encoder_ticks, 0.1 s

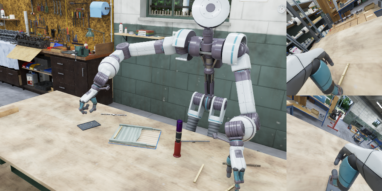R joints 73 74 -76 95 47 -49 58, 704 -556 903, 0 0 -100, 94 -34 0, 7, tips 24 39 133, 27 78 135, 9 54 93. L joints 32 21 1 94 -1 -80 35, 725 450 821, 1 0 -100, -80 -60 -1, 57, tips 22 -4 153, 22 -109 155, 9 -54 93. Torso joints 526. Base. Camera 1833 665 1608, -78 -53 -33, -57 82 3
2883,2887,1185,3132,2587,1489,2705,7,24,39,133,27,78,135,9,54,93,2409,2291,2063,3122,2042,1138,2452,57,22,-4,153,22,-109,155,9,-54,93,526,0,0,2048

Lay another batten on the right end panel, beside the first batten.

2883,2888,1185,3132,2588,1490,2705,7,24,39,133,27,78,135,9,54,93,2412,2272,2061,3120,1985,1116,2511,43,22,-14,149,23,-98,146,9,-54,93,526,0,0,2048
